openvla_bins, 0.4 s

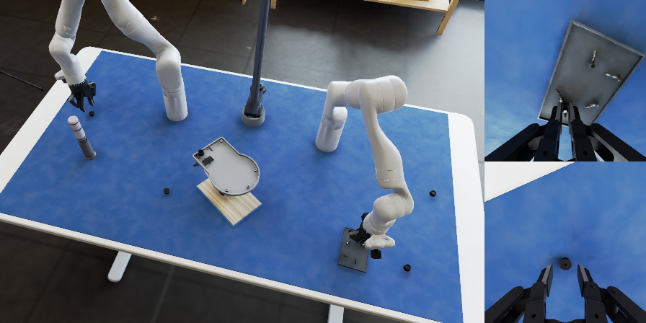R -664 -244 1703, -2 59 81, 56 -66 50, 38. L 417 269 1392, -2 47 88, -100 4 -5, 8. Camera 1309, 2 -59 -81

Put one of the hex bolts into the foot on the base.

128 128 128 128 128 128 113 130 123 129 128 128 128 0
